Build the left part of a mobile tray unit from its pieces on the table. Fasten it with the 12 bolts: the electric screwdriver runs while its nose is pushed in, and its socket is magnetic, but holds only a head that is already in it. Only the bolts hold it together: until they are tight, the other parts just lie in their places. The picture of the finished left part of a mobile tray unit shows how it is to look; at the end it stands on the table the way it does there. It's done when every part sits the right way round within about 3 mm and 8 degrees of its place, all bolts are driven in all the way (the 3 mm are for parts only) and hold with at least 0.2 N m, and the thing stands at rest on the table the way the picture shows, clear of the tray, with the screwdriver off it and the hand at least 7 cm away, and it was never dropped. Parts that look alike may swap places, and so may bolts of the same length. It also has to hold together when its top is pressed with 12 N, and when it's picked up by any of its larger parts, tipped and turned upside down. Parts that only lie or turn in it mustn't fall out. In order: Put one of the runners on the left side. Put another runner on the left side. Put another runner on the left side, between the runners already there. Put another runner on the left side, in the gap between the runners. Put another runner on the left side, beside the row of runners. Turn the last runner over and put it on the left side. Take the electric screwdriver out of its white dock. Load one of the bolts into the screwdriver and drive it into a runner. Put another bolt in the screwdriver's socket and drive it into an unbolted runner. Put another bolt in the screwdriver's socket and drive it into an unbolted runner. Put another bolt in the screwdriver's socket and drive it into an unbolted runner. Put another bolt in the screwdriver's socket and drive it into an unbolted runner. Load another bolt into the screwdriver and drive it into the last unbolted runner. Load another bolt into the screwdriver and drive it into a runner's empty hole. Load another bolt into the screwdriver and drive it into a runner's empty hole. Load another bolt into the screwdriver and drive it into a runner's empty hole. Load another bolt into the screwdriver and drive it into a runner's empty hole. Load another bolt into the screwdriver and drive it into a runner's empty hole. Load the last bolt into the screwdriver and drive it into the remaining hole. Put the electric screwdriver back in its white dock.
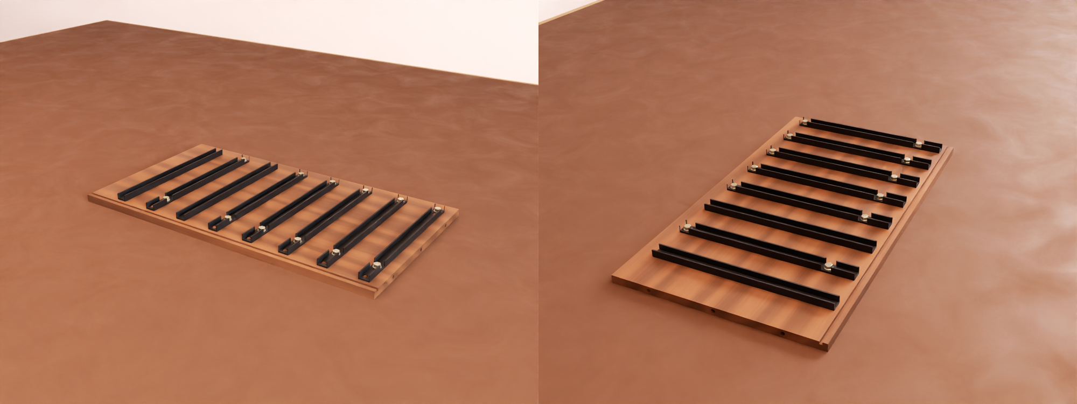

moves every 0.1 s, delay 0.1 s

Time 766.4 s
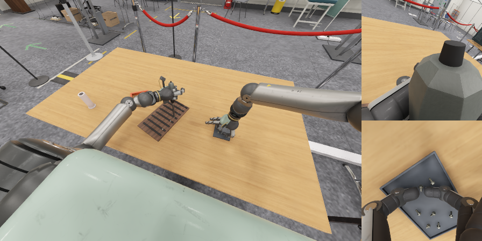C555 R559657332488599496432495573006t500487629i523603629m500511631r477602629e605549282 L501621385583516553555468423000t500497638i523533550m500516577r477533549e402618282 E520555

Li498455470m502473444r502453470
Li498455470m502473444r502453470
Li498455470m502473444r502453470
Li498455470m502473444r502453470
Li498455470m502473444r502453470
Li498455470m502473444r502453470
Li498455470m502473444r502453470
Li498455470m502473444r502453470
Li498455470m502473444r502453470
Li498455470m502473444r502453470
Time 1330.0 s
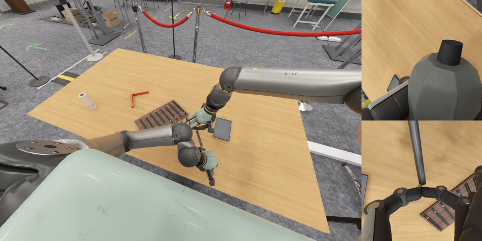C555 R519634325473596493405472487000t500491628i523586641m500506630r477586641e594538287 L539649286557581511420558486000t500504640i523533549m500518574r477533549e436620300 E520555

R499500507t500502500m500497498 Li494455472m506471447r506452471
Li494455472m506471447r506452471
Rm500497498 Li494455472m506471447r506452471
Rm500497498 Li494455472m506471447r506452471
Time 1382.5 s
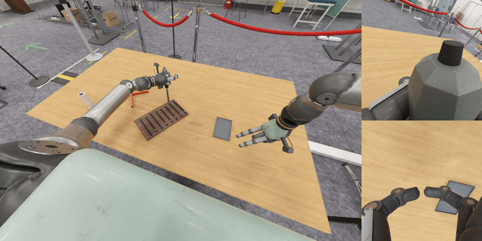C555 R590626304500600500400500499006t500488629i523603629m500511630r477603629e630524249 L490619415581515556558469425000t500504640i523533549m500518574r477533549e402603303 E520555

Li494455472m506471447r506452471
Li494455472m506471447r506452471
Li494455472m506471447r506452471
Li494455472m506471447r506452471
Li494455472m506471447r506452471
Li494455472m506471447r506452471
Li494455472m506471447r506452471
Li494455472m506471447r506452471
Li494455472m506471447r506452471
Li494455472m506471447r506452471
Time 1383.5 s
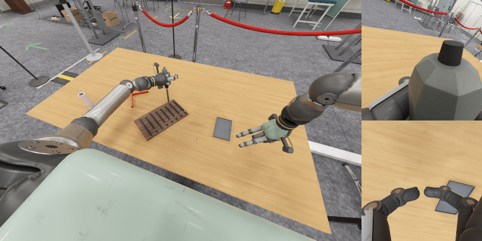C555 R590626304500600500400500499006t500488629i523603629m500511630r477603629e630524249 L490619415581515556558469425000t500504640i523533549m500518574r477533549e402603303 E520555

Li494455472m506471447r506452471
Li494455472m506471447r506452471
Li494455472m506471447r506452471
Li494455472m506471447r506452471
Li494455472m506471447r506452471
Li494455472m506471447r506452471
Li494455472m506471447r506452471
Li494455472m506471447r506452471
Li494455472m506471447r506452471
Li494455472m506471447r506452471
Li494455472m506471447r506452471
Li494455472m506471447r506452471
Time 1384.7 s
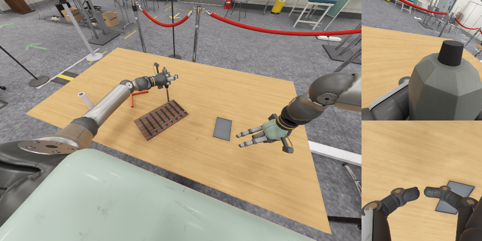C555 R590626304500600500400500499006t500488629i523603629m500511630r477603629e630524249 L490619415581515556558469425000t500504640i523533549m500518574r477533549e402603303 E520555

Li494455472m506471447r506452471
Li494455472m506471447r506452471
Li494455472m506471447r506452471
Li494455472m506471447r506452471
Li494455472m506471447r506452471
Li494455472m506471447r506452471
Li494455472m506471447r506452471
Li494455472m506471447r506452471
Li494455472m506471447r506452471
Li494455472m506471447r506452471
Li494455472m506471447r506452471
Li494455472m506471447r506452471
Li494455472m506471447r506452471
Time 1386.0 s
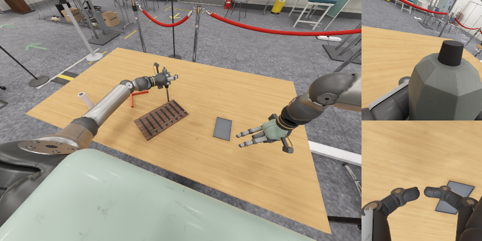C555 R590626304500600500400500499006t500488629i523603629m500511630r477603629e630524249 L490619415581515556558469425000t500504640i523533549m500518574r477533549e402603303 E520555

Li494455472m506471447r506452471
Li494455472m506471447r506452471
Li494455472m506471447r506452471
Li494455472m506471447r506452471
Li494455472m506471447r506452471
Li494455472m506471447r506452471
Li494455472m506471447r506452471
Li494455472m506471447r506452471
Li494455472m506471447r506452471
Li494455472m506471447r506452471
Li494455472m506471447r506452471
Li494455472m506471447r506452471
Li494455472m506471447r506452471
Li494455472m506471447r506452471
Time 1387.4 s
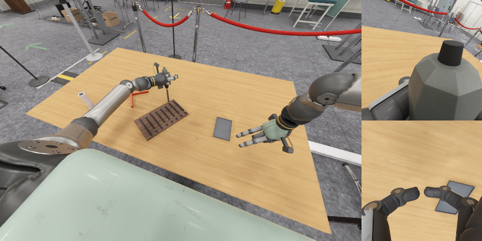C555 R590626304500600500400500499006t500488629i523603629m500511630r477603629e630524249 L490619415581515556558469425000t500504640i523533549m500518574r477533549e402603303 E520555

Li494455472m506471447r506452471
Li494455472m506471447r506452471
Li494455472m506471447r506452471
Li494455472m506471447r506452471
Li494455472m506471447r506452471
Li494455472m506471447r506452471
Li494455472m506471447r506452471
Li494455472m506471447r506452471
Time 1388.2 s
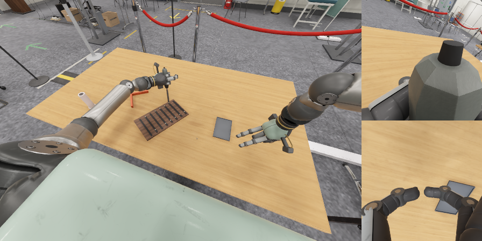C555 R590626304500600500400500499006t500488629i523603629m500511630r477603629e630524249 L490619415581515556558469425000t500504640i523533549m500518574r477533549e402603303 E520555

Li494455472m506471447r506452471
Li494455472m506471447r506452471
Li494455472m506471447r506452471
Li494455472m506471447r506452471
Li494455472m506471447r506452471
Li494455472m506471447r506452471
Li494455472m506471447r506452471
Li494455472m506471447r506452471
Li494455472m506471447r506452471
Li494455472m506471447r506452471
Li494455472m506471447r506452471
Li494455472m506471447r506452471
Li494455472m506471447r506452471
